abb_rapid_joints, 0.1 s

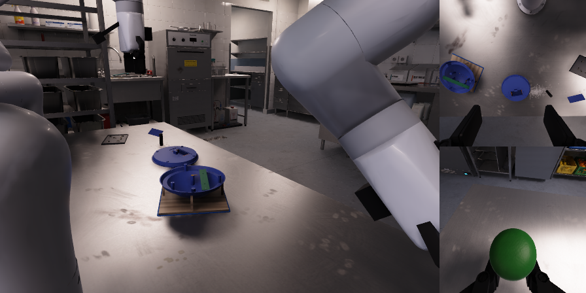R joints 39 -17 -56 147 -81 53 -58, 423 -564 157, 13 -70 -71, -98 -18 0, 33. L joints 45 -37 -21 131 -13 84 -151, 358 250 322, 0 1 -100, 0 100 1, 89. Camera 101 -587 343, 54 79 -30, 83 -56 1
T_ROB_R: MoveAbsJ [39.5,-16.8,-56.4,147.5,-80.9,53.2,-58.5], vmax, fine, tool0;
T_ROB_R: g_MoveTo 33.4;
T_ROB_L: MoveAbsJ [44.6,-36.5,-21.3,131.2,-12.5,83.5,-151.4], vmax, fine, tool0;
T_ROB_L: g_MoveTo 89.0;

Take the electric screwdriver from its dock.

T_ROB_R: MoveAbsJ [39.2,-17.7,-55.8,147.4,-80.5,54.1,-59.2], vmax, fine, tool0;
T_ROB_R: g_MoveTo 0.7;
T_ROB_L: MoveAbsJ [44.1,-36.6,-21.4,131.6,-12.7,83.3,-150.8], vmax, fine, tool0;
T_ROB_L: g_MoveTo 49.0;
